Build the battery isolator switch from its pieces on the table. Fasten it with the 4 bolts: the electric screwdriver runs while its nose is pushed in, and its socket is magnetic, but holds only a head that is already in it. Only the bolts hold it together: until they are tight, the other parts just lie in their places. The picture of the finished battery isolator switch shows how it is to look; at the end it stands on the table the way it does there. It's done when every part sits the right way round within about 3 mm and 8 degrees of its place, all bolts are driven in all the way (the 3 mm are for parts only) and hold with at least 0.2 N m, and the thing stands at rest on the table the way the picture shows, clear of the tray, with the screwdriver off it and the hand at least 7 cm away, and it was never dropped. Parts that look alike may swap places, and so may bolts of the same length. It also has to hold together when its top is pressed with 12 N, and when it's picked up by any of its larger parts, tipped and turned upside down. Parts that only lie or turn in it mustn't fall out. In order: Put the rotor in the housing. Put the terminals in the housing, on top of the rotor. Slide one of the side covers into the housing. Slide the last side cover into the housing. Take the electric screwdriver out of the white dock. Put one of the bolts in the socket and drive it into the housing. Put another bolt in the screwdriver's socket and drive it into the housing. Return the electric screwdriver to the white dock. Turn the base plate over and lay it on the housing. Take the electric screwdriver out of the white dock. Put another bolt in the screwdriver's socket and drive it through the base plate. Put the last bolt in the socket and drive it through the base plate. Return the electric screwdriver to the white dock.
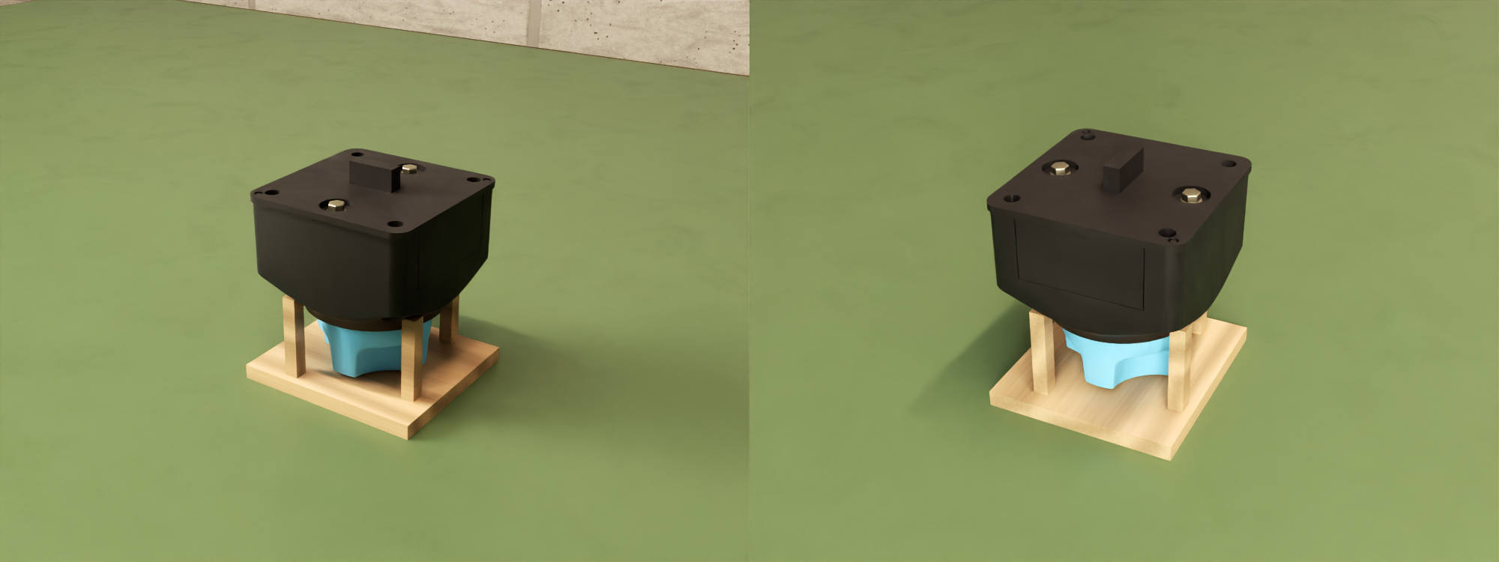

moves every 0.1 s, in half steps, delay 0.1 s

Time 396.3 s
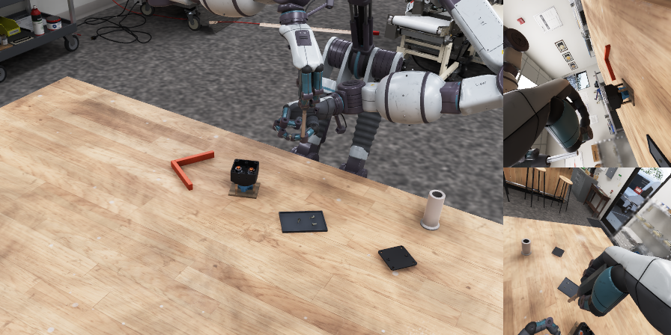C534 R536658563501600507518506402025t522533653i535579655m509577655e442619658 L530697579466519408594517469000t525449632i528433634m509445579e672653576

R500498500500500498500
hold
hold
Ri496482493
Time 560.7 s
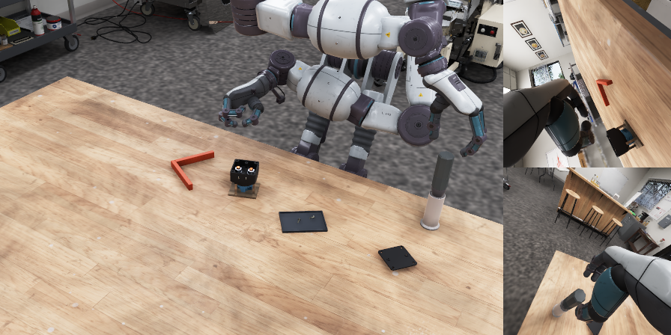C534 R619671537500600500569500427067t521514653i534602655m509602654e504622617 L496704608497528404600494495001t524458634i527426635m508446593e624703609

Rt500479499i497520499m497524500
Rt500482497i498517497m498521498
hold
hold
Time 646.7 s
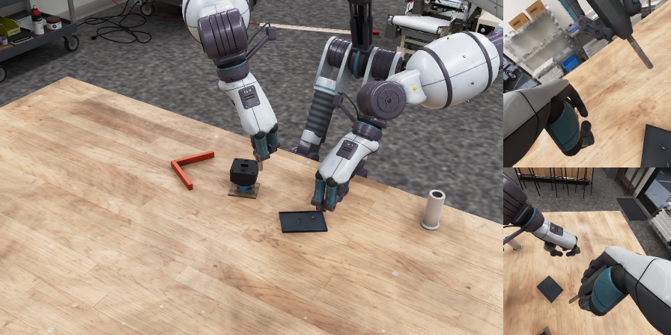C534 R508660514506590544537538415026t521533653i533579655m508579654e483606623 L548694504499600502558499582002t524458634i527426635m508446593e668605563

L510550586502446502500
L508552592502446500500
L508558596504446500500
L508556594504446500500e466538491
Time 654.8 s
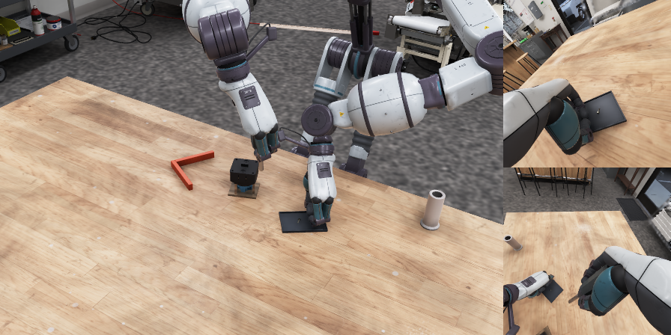C534 R508660514506590544537538415026t522533653i533579655m509579654e483605623 L544734540494600503478496598000t524453632i527429635m508447590e648633561

Li500504499
Lm500500496
Lm500500496
Lt500497499m500500496
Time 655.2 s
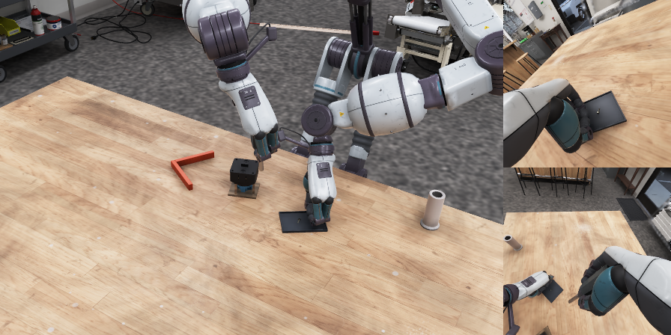C534 R508660514506590544537538416026t522533653i533579655m509579654e483605623 L544734540494600503478496598000t525450632i528432634m509446588e648633561

Li500502499m500500496
Lm500500496
Rt503533489 L500498500
L500494500i500503499m500499497
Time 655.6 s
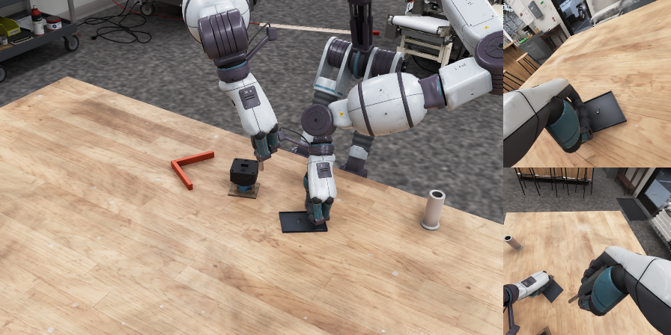C534 R508660514506590544537538416026t522533653i533579655m509579654e483605623 L544734540494600503478496598000t525449632i528433634m509446582e648633561

L498490502
L500482502m500498498
L500474502t500496499
L500470498
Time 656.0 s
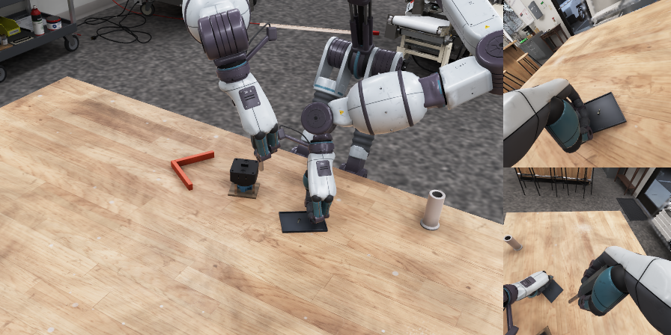C534 R508660514506590544537538416026t522533653i533579655m509579654e483605623 L544732540494600503478496598000t524450632i528433634m509445579e648632561

L500472498
L502480500
L502488500t501497498
hold
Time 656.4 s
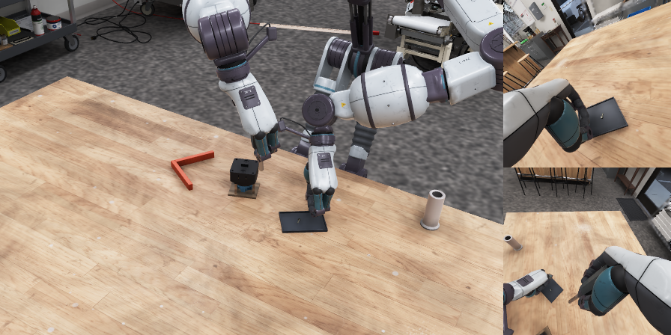C534 R508660514506590544537538416026t522533653i533579655m509579654e483605623 L544726540494600503478496598000t524449633i528433635m509444578e650630561

hold
hold
hold
hold
hold
hold
hold
hold
hold
hold
hold
hold
hold
hold
hold
hold
hold
hold
hold
hold
Rm499485493
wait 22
L500496502
L498492502
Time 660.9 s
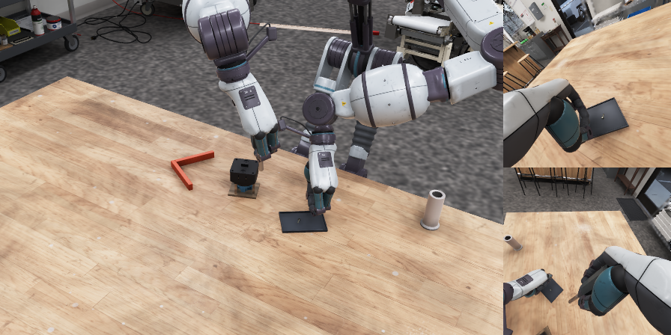C534 R508660514506590544537538416026t522533653i533579655m509579654e483605623 L544726540494600503478496598000t524449633i528433635m509444578e650630561

L498486502496504500500e500488496
L496478502492512498500
L492472502486520498500
L488468504480528496500
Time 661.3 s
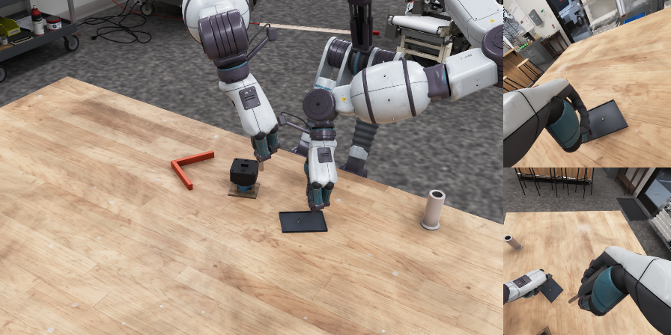C534 R508660514506590544537538416026t522533653i533579655m509579654e483606623 L544722540494600499484500599000t524449633i528433635m509444578e650628560

L486470506472538497500
Ri498482494 L480470506466546495500e510482500
L480474506464550495500
L480472504464550495500t502497498e516482502
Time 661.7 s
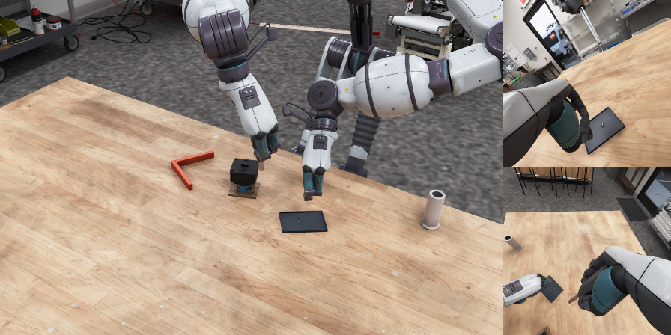C534 R508660514506590544537538416026t522533653i533579655m509579654e483606623 L541717540495598483508517598000t524449633i528433635m509444578e652625560

Rt503532489 L484476506464548497500
L482474506462550497500e524486503
L482476506462550497500
L482474504464550497500
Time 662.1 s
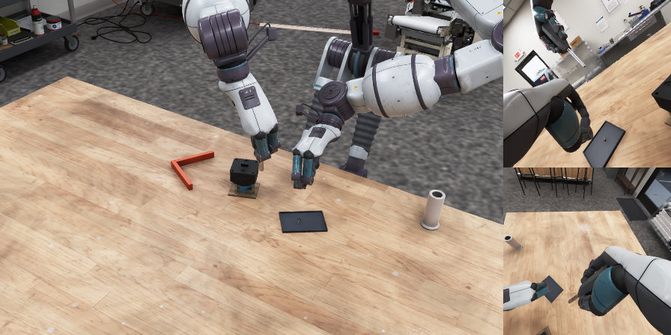C534 R508660514506590544537538416026t521533653i534579655m509579654e483605623 L536710540488590458545543578000t525449632i528433634m509444578e655622561

L484476504466548497500e534484507
L486476502466548497500
L486476500466550497500t500497498e534480509
L486476500464552495500
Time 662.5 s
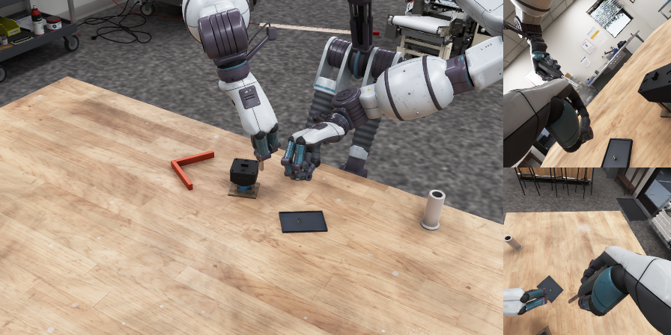C534 R508660514506590544537538415026t521533653i534579655m509579654e483605623 L532705541475579444566556550000t525449632i528433634m509444578e661618562

L484474500464552495500e544498515
L486476500466550497500t500496498
R504498498 L486476496466550497500
R508494494 L484472494464552497500
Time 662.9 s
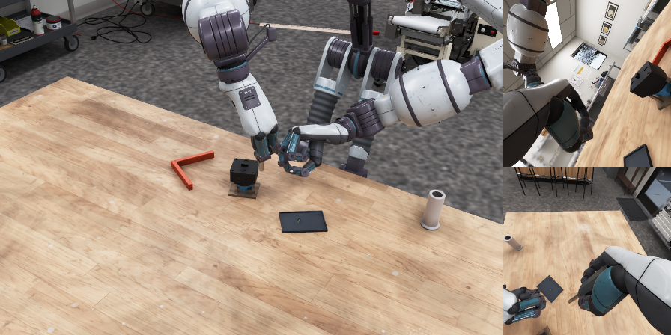C534 R508661514506590544537538416026t521533653i534579655m509579654e483606623 L527698541455564438580560503000t525449632i528433634m509444578e669617564

R516496490 L484474494464552495500
R526498485 L486478496466550495500e510488504
R534498479 L488480494470544497500
R537496475 L490480494474540497500
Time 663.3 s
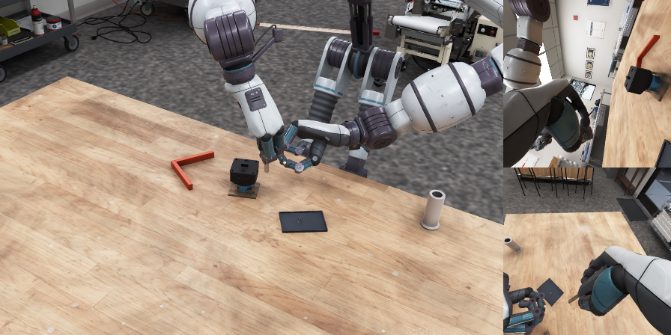C534 R512660512507590544537538416026t521533653i534579655m509579654e487605621 L523692540435550442576552460000t525449632i528433634m509444578e674616566

R534498477 L492486496478532496500t500497499i500502500
R526496483 L494490496486522496500t500498499i500501500m500501502
R514498492 L496496498494514498500m500501503
R506498496 L498496500498506498500t500497498i500502499m500501504
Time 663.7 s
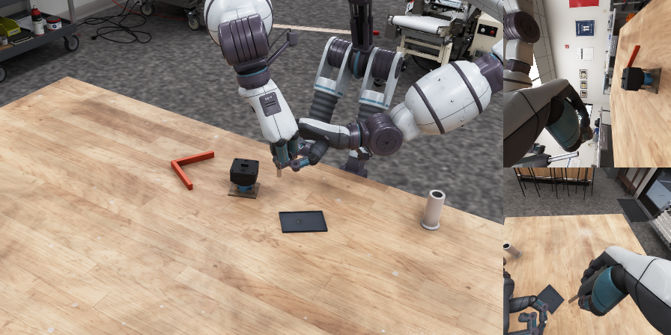C534 R518660508507590544537539416026t521533653i534579655m509579654e499604617 L522690540426544449567544440000t525449633i528434635m509444579e671610564

hold
hold
Lm500500501
Rt504532490
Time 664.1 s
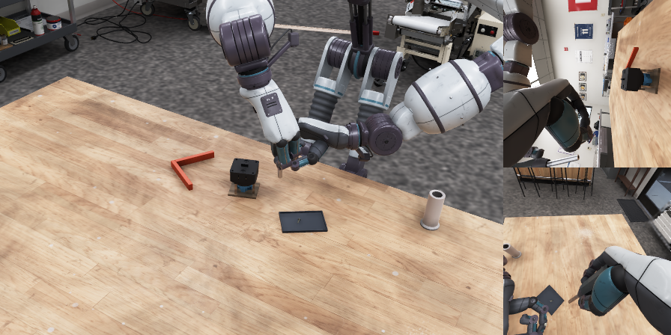C534 R518660507506590544537538416026t521533653i534579655m509579654e500604616 L521689540425544450566543438000t525449633i528434635m509445582e670609564

hold
hold
Rt504532489
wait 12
Rm499484493
hold
hold
hold
hold
hold
Li500501500
hold
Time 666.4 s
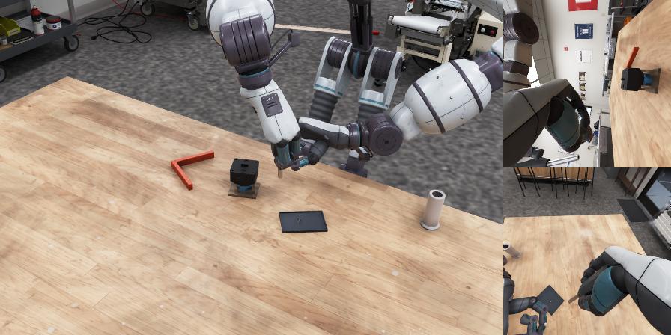C534 R518660507506590544537538416026t522533653i534579655m509579654e500604616 L521689540425544450566543438000t525449633i528434635m509445583e670609564

hold
Lt501497498
hold
hold
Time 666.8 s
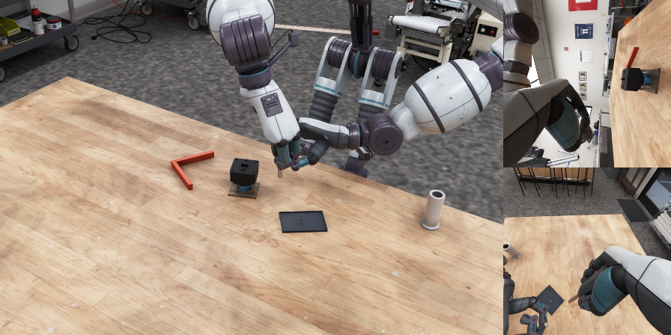C534 R518660507506590544537538416026t522533653i534579655m509579654e500604616 L521689540425544450566543438000t525449633i528434635m509445583e670609564

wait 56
Rt505532490
hold
hold
hold
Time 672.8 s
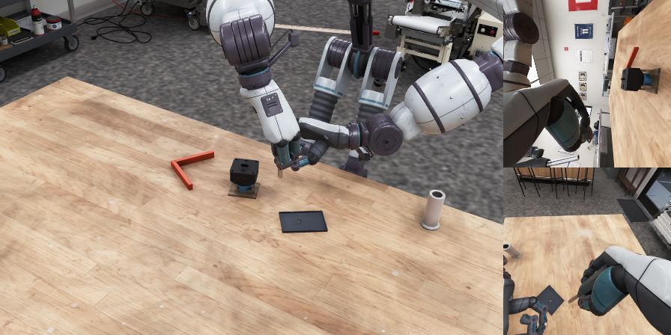C534 R518660507506590544537538416026t522533653i534579655m509579654e500604616 L521689540425544450566543438000t525449633i528434635m509445583e670609564

Rt504532490
hold
hold
hold
Rt503532489
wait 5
R500496504500498500500
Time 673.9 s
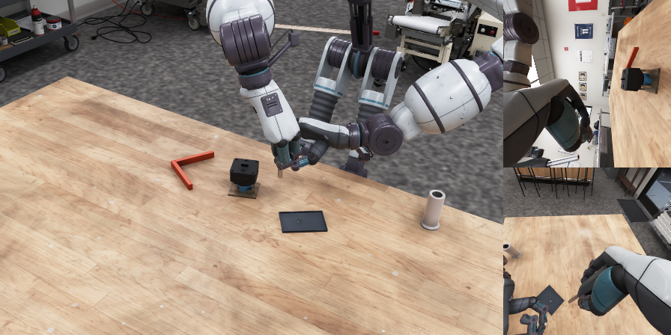C534 R518660507506590544537538416026t522533653i534579655m509579654e500604616 L521689540425544450566543438000t525449633i528434635m509445583e670609564

R500492512500490496500
R501486524498480490500
R501478542496468484500
R503474554496458480500e436508523
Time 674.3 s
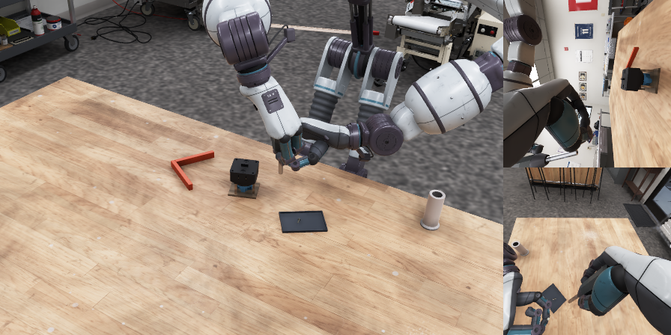C534 R519659509506590544544537418026t522533653i534579655m509579654e497605618 L521689540425544450566543438000t525449633i528434635m509445583e670609564

R505476556498458480500e450500521
R509484548500464482500
R507500536500474488500
R505512526502486492500e476514511
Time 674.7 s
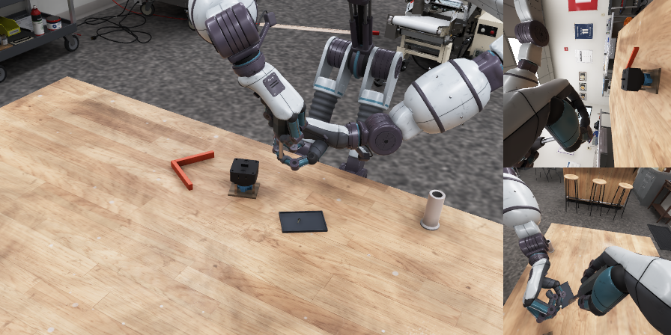C534 R520655521505590542571527435026t522533653i534579655m509579654e485606623 L521689540425544450566543438000t525449633i528434635m509445583e670609564

R502514516
R500508510
R500500504500500498500
hold
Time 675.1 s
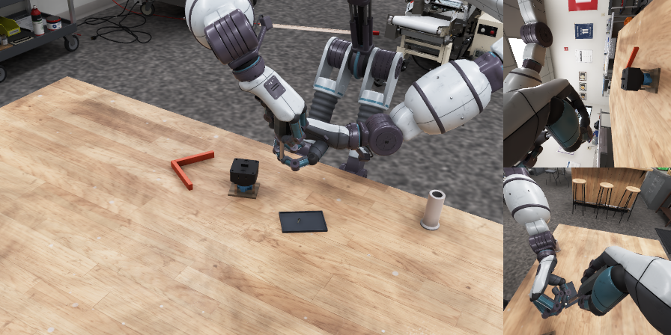C534 R520658524505590543574526438026t522533653i534579655m509579654e481609624 L521689540425544450566543438000t525449633i528434635m509445583e670609564

hold
hold
hold
hold
hold
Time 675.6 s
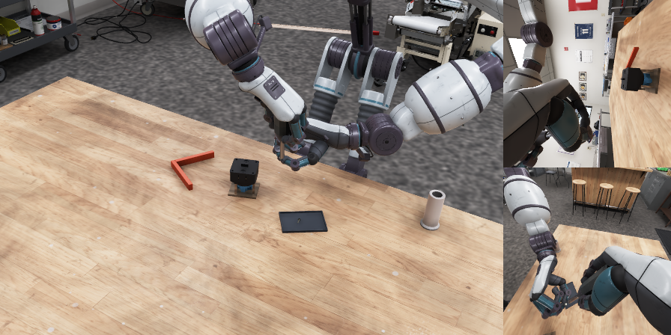C534 R520658524506590543574525438026t522533653i534579655m509579654e481609624 L521689540425544450566543438000t525449633i528434635m509445583e670609564

hold
hold
hold
hold
hold
hold
hold
hold
hold
hold
hold
hold
hold
hold
hold
Rt503532490
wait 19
R500498504
R500500508
R498504512
R498504514
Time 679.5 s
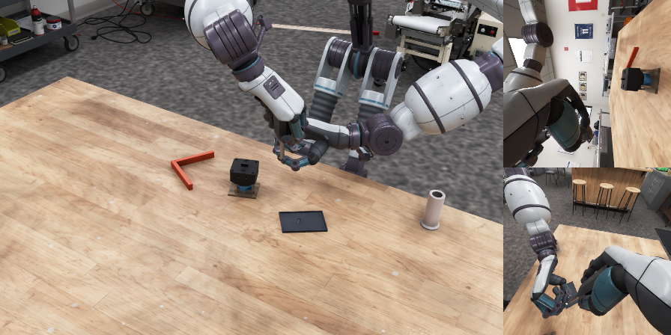C534 R520658525506590543574525438026t522533654i534579655m509579654e480609625 L521689540425544450566543438000t525449633i528434635m509445583e670609564

R498504510
R500502506 L500498500
R502502502
R502502502
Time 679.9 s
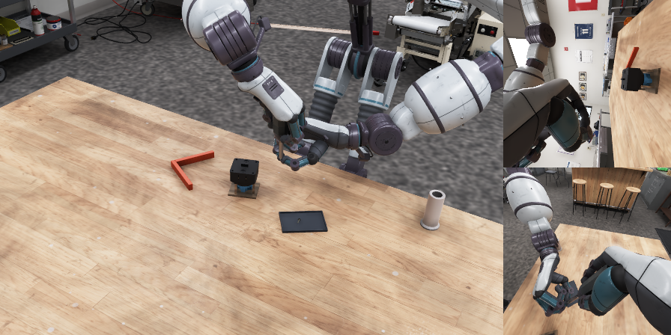C534 R520659527506590543574525438026t522533654i534579655m509579654e477611627 L521689540425544450566543438000t525449633i528434635m509445583e670609564

hold
R500502502
Lt500496498
hold
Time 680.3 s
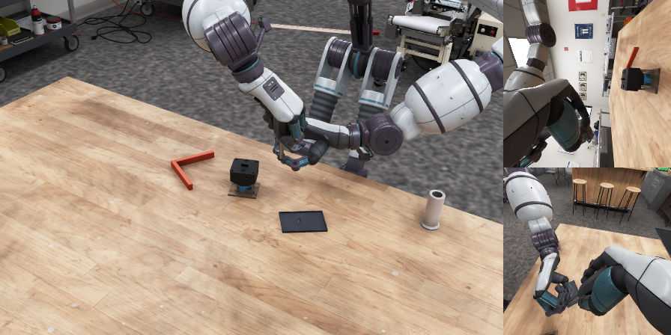C534 R520660527506590543574525438026t522533654i534579655m509579654e476611627 L521689540425544450566543438000t525449633i528434635m509445583e670609564

R502498502
hold
R500498504
R498498502
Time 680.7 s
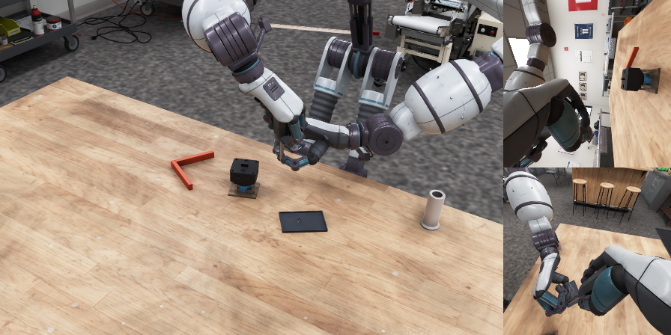C534 R520660527506590543574525438026t522533654i534579655m509579654e476611627 L521689540425544450566543438000t525449633i528433635m509445583e670609564

R496498502
hold
R498500500
hold
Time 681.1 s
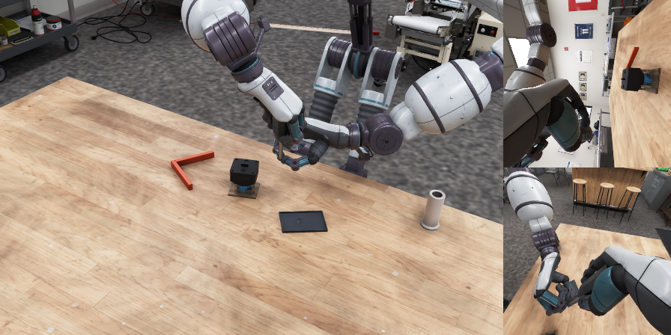C534 R520660527506590543574525438026t522533654i534579655m509579654e476611627 L521689540425544450566543438000t525449633i528433635m509445583e670609564

R502498498500494498500
R502498498498486494500
R504500500498484492500
R502500502500488494500
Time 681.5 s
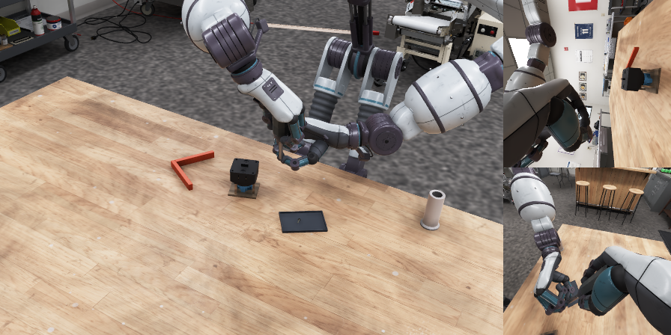C534 R520660527505590543576524440026t522533654i534579655m509579654e478612626 L521689540425544450566543438000t525449633i528433635m509445583e670609564

R502498502500500502500 Lt501496497
R500496502500514508500 Lt501495497i501503499m500500498
R500496504500522510500e470486517
R498498504502526510500 Lm500499497
